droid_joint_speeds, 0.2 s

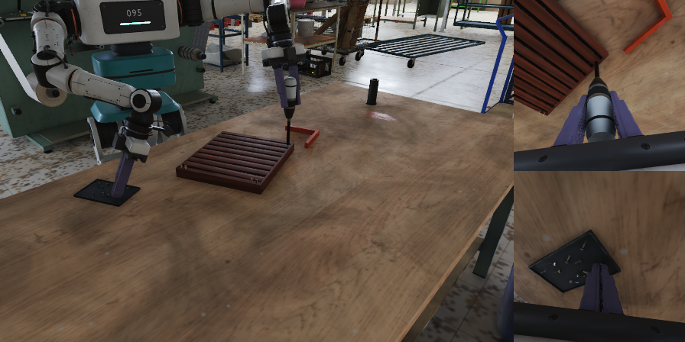R joints 72 12 -85 53 -124 98 -48, 574 -210 22, 0 -42 -91, 100 0 0, 2. L joints 104 58 -106 93 -94 70 -143, 572 342 182, 33 0 -94, 0 100 0, 37. Torso joints 340. Base. Camera 1524 -322 559, -77 44 -47, 49 87 0

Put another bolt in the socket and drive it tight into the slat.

[0.00, 0.00, 0.00, -0.01, 0.00, -0.01, -0.01, 0.87, 0.00, 0.00, 0.00, 0.00, 0.00, 0.00, 0.00, 1.00, 0.000, 0.000, 0.000, 0.00]
